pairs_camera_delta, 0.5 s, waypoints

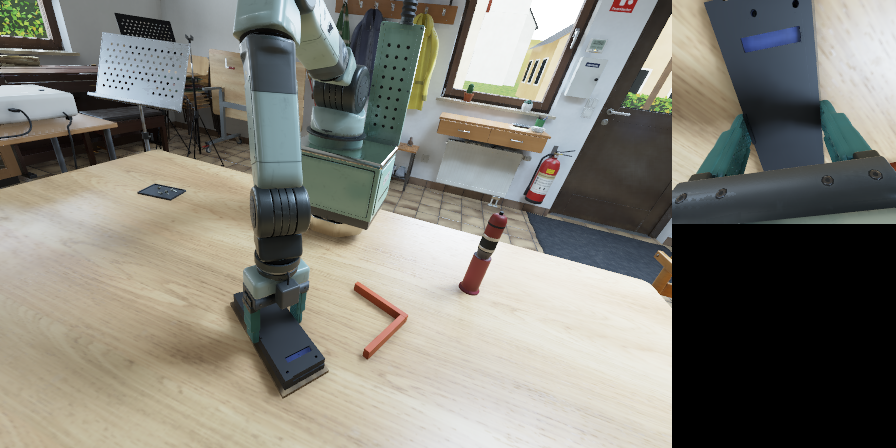R -107 174 538, -12 86 49, 80 -21 57, 72. Camera 458, 12 -87 -49

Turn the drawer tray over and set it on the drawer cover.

position x=+0 y=+1 z=+0 rotation rx=+0.0 ry=+0.0 rz=-0.1 grip=+13
